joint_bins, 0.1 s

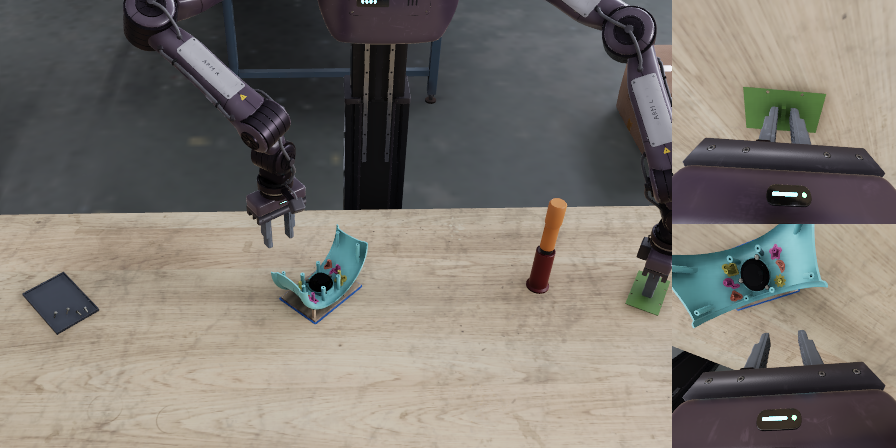R joints 79 51 -112 104 -61 -14 -73, 402 -228 121, 0 0 -100, 57 -82 0, 40. L joints 67 49 -124 42 -40 23 -22, 467 541 23, 0 0 -100, 86 -52 0, 17. Torso joints 848. Base. Camera 1564 -130 1176, -75 1 -66, 2 100 0

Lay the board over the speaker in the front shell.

128 128 128 128 128 128 128 92 128 127 128 127 128 129 128 39 128 128 128 128
